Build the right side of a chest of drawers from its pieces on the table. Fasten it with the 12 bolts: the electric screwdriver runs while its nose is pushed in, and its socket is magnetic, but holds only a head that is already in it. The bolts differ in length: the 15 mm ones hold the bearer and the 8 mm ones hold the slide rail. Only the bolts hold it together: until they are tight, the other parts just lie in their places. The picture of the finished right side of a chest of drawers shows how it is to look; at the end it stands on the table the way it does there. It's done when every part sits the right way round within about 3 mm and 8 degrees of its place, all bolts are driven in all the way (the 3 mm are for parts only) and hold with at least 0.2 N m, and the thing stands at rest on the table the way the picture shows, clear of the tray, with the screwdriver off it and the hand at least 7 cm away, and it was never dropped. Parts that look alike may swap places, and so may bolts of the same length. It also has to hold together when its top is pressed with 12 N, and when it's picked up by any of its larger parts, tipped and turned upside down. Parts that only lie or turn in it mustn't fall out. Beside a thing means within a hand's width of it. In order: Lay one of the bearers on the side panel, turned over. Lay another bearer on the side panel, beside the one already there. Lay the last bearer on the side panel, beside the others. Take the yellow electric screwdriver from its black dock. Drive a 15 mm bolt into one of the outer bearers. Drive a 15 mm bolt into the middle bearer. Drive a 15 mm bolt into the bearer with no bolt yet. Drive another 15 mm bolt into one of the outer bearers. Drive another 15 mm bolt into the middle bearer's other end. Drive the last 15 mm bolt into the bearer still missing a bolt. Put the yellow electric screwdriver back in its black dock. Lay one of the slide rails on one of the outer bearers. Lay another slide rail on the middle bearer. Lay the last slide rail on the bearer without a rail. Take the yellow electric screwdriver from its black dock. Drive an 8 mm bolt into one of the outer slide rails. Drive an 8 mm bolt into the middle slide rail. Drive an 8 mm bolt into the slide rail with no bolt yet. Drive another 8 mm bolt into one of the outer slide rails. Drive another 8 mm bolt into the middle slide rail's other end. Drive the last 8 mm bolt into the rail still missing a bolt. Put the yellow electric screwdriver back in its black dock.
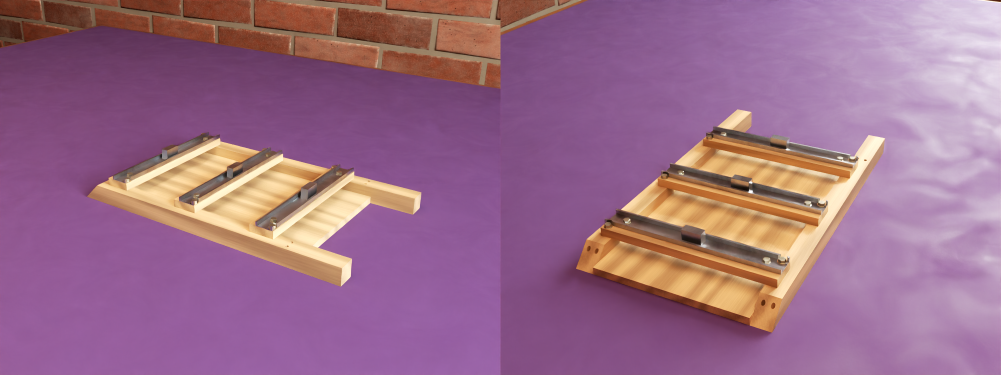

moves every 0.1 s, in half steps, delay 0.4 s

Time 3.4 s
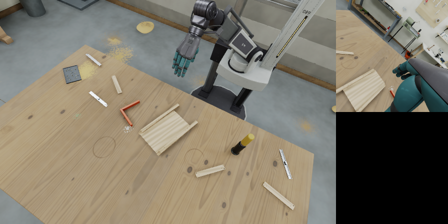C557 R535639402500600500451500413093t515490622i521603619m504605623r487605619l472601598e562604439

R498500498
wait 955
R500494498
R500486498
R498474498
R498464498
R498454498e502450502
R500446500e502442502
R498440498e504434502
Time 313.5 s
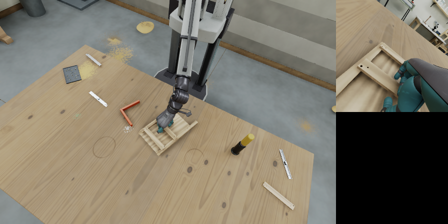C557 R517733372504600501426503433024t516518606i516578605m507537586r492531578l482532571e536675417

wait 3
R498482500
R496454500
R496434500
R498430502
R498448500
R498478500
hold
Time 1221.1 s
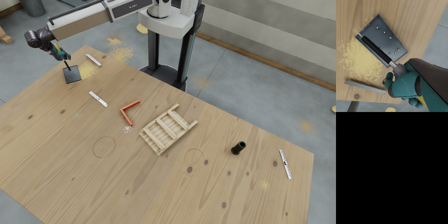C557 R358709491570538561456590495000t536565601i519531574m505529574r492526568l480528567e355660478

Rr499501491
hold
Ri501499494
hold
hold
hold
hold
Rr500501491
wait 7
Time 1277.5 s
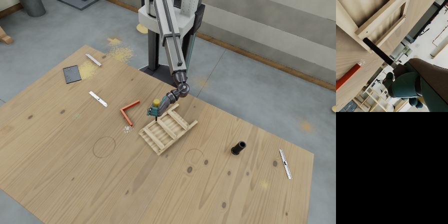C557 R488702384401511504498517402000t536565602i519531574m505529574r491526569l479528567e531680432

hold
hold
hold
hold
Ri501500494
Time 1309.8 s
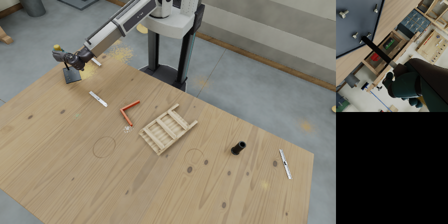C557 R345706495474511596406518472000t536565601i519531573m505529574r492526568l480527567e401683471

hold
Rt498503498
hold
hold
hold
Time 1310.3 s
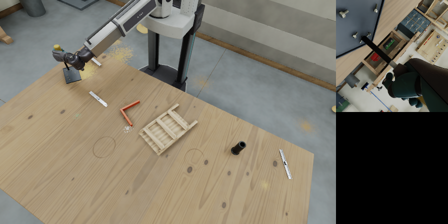C557 R345705495474511596406518472000t536565603i519532573m505529574r492526568l480528567e401683471

hold
R500500498
R498500498
R494500498500490500500i502499494
R490500501500478500500
R488500501498472500500
R488500501498472500500r501501490
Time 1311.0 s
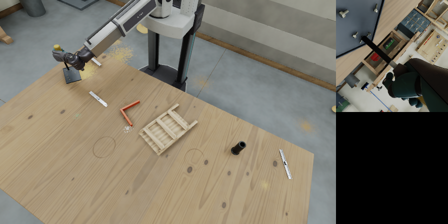C557 R345706495474511596406518472000t536565602i519532574m505529574r492526568l480528567e401683471

R488500499500472500500
R488500499500472500500
R492500500500482500500i501499494
R496500500500492500500
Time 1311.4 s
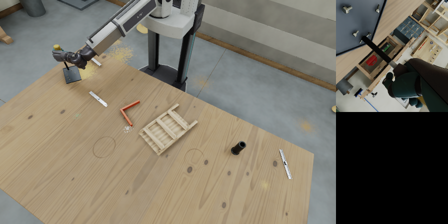C557 R342706495460511591411517458000t536565602i519532574m505529574r492526568l480528567e404683477

Rr500501490
hold
hold
hold
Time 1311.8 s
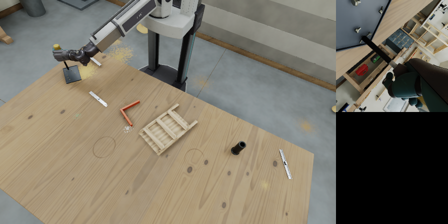C557 R340706494446511584418517445000t536565602i519532574m505529574r492526568l480528567e406683483

Rr499501490
hold
Ri500499493
hold
R500500500
hold
Rt498502498
hold
Ri501499494r500501490
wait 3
Rt498502500
hold
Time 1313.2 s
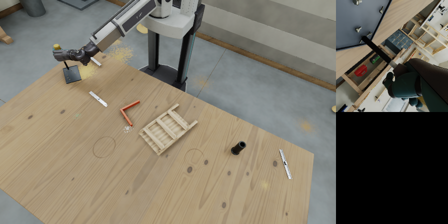C557 R340706494446511583418517445000t536565602i519531574m505529574r492526568l480528567e407683483

hold
hold
Rr501501490
Ri502499494
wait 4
Rr500501490
hold
Rt499502499
hold
hold
Ri501499494r499501490
hold
hold
hold
Ri500499493
hold
Rt498503498
Rr500501490
hold
hold
R498494498t498502499
R498488498
R500482496502498500500i501499494
R502480492504494498500
R505474484512488495500
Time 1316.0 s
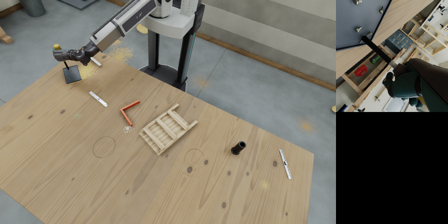C557 R340706494446511583418517445000t536566601i519531573m505529574r491526568l480528567e406682483

R511466475520480495500
R514462463530468492500r501501490
R515462455535458490500
R517468449541454488500
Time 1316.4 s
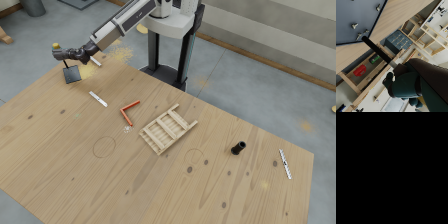C557 R340702493444509582420520443000t536565601i519531573m505529574r491526568l480528567e408679483

R517474445545452487500
R517486445545450487500
R517498445545450487500t498502500r500501490
R517512447545450485500
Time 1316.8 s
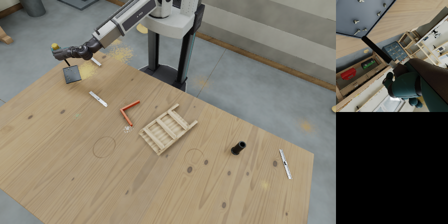C557 R342694484425495566437538432000t536565601i519531573m505529574r492526568l480528567e415673485

R515522447545450485500
R515532447545448485500
R517542445545450485500
R515552447543452485500r499501490
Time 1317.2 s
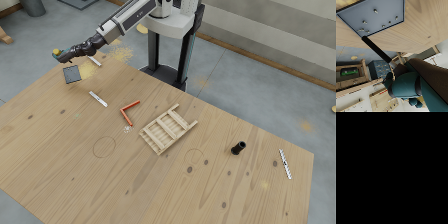C557 R346692472407486533466566433000t536565602i519531573m505529574r492526568l480528567e419670488

R513562449541454486500
R511564457533460488500
R510562465525470490500t498503498i502499494
R505558478518480493500
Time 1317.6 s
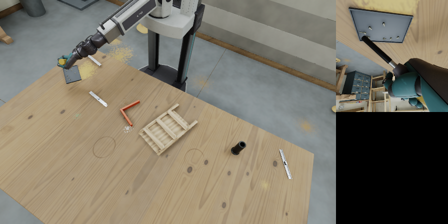C557 R349699459401490494494588452000t536565602i519531573m505529574r492526568l480528567e418671488

R501552486510490493500
R500532494504496496500
hold
hold
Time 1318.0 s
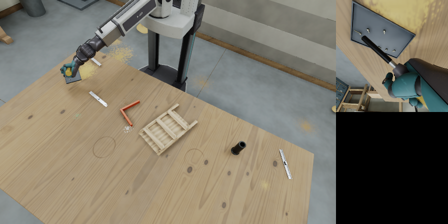C557 R352712450405500468509596474000t536565602i519531574m505529574r491526568l480528567e415677485

hold
R500500500502500496500i501499494
Rr500501490
hold
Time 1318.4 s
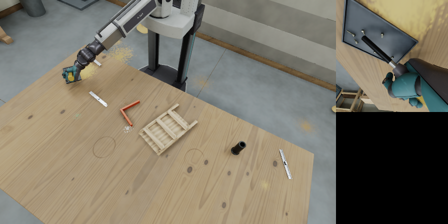C557 R352718449406502465511597477000t536565602i519531574m505529574r491526568l480528567e414680485

hold
hold
R500500498t499502498
hold
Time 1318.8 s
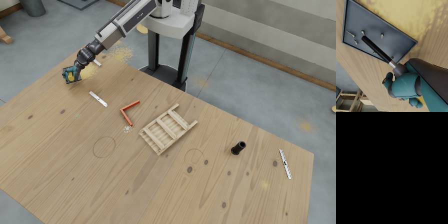C557 R352718449406503465512597477000t536565602i519531574m505529574r492526568l480528567e414680485

hold
hold
hold
hold
Rt498502500
Ri500500494
hold
hold
hold
hold
Ri501499494
Rr501501490
hold
hold
hold
hold
Rr500501490
hold
hold
Ri502499494
Rr499500490
hold
hold
hold
Ri501499494
hold
Rr500501491
hold
hold
hold
hold
hold
hold
Ri500499494
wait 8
R498500500i501499494r500502491
R494500500t498502499
R492500502502500500500
R490502503
R490502503
R488502503
R488502503502502500500
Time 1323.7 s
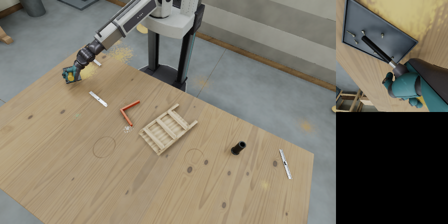C557 R351718449406503465512597477000t536565602i519532574m505529574r492526568l480528567e413680485

R490504503
R490506503
R490506503
R490506503502500500500i502499494
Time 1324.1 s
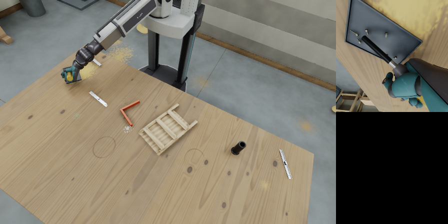C557 R349719450406503465511597478000t536565602i519532574m505529574r492526568l480528567e411681485

R494508500
R496508500r500501490
R498506500
R500504498
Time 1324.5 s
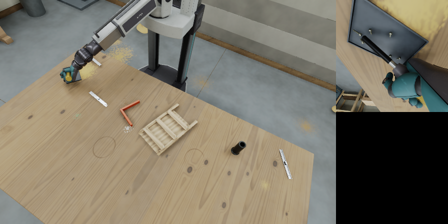C557 R347720450406503466511597478000t536565602i519532574m505529574r492526568l480528567e409682485

R500504498
R500504498
R498504500
R500504500i501499493
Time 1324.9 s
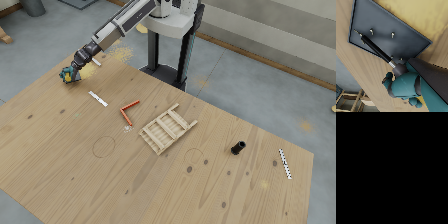C557 R346721451406502466510597479000t536565602i519531574m505529574r492526568l480528567e409683485

R500498500
Rt498503498
hold
hold
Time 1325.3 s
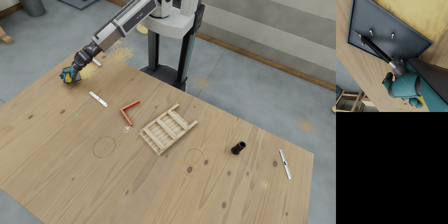C557 R346722451406503466510597479000t536565602i519531574m505529574r492526568l480528567e409684485

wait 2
R500500498
hold
Ri500499494
hold
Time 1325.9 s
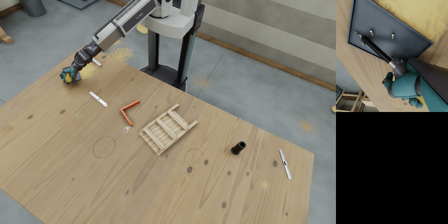C557 R346722451406503466510597479000t536565601i519531574m505529574r492526568l480528567e409683485

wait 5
Rt498502499i501499494
hold
Rr500500490
hold
hold
hold
hold
Ri502499494
hold
Rr500501491
hold
Rt499503499
hold
hold
hold
hold
Ri501499493
hold
hold
hold
Ri500499493
hold
Rr499501491
hold
hold
R500500500i501499494
R500500502t498502499
R498502506
R498502506r500502491
R498500506
R498500504
R496500504
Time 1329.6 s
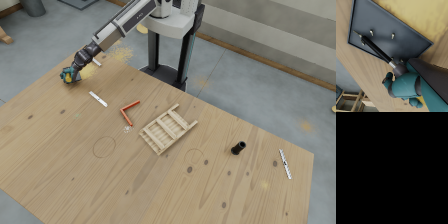C557 R346722451406503466510597479000t536565602i519531573m505529574r491526568l480528567e409684485

R496500504t498503498
R496500504r500501491
R496500504
R498500504
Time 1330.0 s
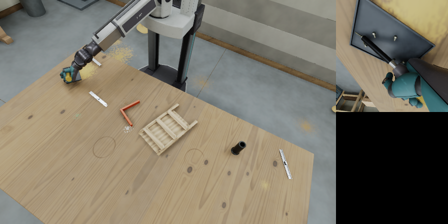C557 R345722452406503466510597480000t536565602i519531573m505529574r491526568l480528567e408684486

R498500502
R500500498
hold
hold
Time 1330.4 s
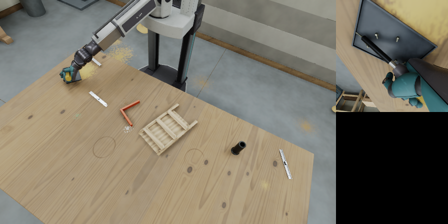C557 R345722453406503466510597479000t536565601i519531574m505529574r492526568l480528567e408683487

hold
hold
hold
hold
hold
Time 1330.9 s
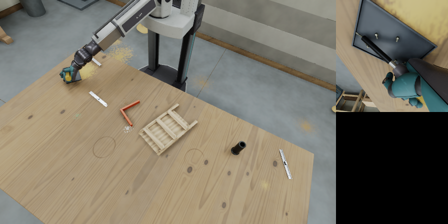C557 R345722453406503466510597479000t536565601i519531574m505529574r492526568l480528567e408683487

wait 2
R500500500r501501490
R498500502
R498500504t498502499
Ri502500494
R498500502
R498498502
Rr500501490
R500498500
hold
R500498500
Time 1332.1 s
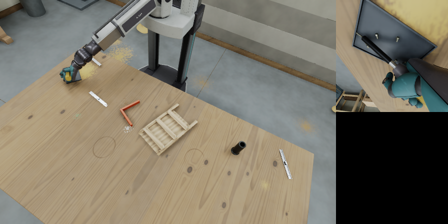C557 R345722453406503467510597479000t536565601i519532574m505529574r492526568l480528567e408683487

R498498502i501499494
Rr499501490
R500498500
hold
